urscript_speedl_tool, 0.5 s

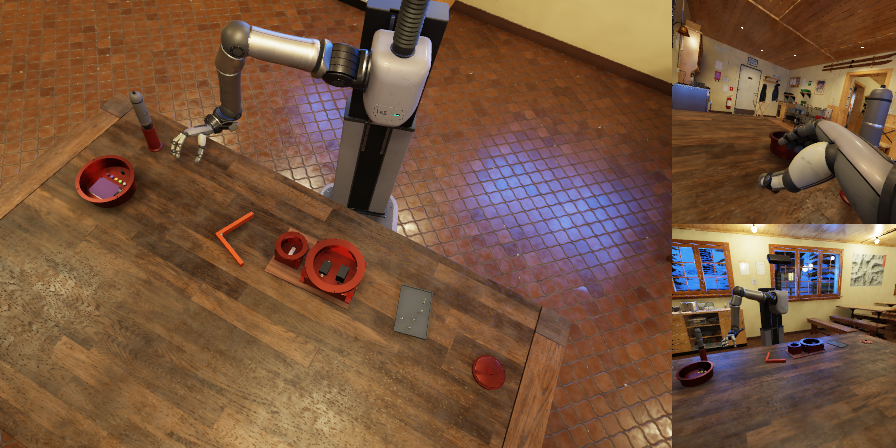R -352 1066 864, -20 62 -76, -89 -44 -12, 48, tips 13 14 106, 17 72 107, 4 77 106, -10 82 102. Base. Camera 1168, 9 85 52, 100 -10 0

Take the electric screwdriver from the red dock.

speedl(in_tool([-0.075, 0.047, -0.095, -0.41, 0.18, 0.52]), a=5)
rq_move(36)
set_thumb([0.000, -0.035, -0.002])
set_index([0.000, 0.019, -0.003])
set_middle([0.000, 0.010, 0.000])
set_ring([0.000, 0.000, 0.000])
set_base([0.000, 0.000, 0.000])
